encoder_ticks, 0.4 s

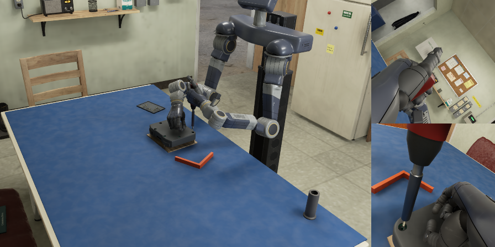R joints -5 25 -16 87 40 -69 -14, 502 60 831, -8 39 -92, 75 63 20, 4, tips 18 33 106, 18 60 108, 7 43 75, -10 40 66, -21 39 60. L joints 34 22 -36 88 121 -78 14, 418 35 1059, -56 -78 28, -83 52 -19, 0, tips 68 -94 79, 22 -48 91, 5 -38 81, -11 -33 69, -28 -40 73. Torso joints 529. Base. Camera 1361 1496 1728, -46 -76 -45, -86 51 2
1994,2330,1869,3038,2500,1262,1891,4,18,33,106,18,60,108,7,43,75,-10,40,66,-21,39,60,2432,2298,1641,3052,3426,1158,2203,0,68,-94,79,22,-48,91,5,-38,81,-11,-33,69,-28,-40,73,529,0,0,2048

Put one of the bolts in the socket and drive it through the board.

1995,2328,1868,3034,2503,1263,1881,4,18,33,106,18,60,108,7,43,75,-10,40,66,-21,39,59,2432,2299,1640,3051,3419,1155,2197,0,65,-95,80,22,-47,87,5,-39,75,-11,-34,65,-28,-40,71,529,0,0,2048
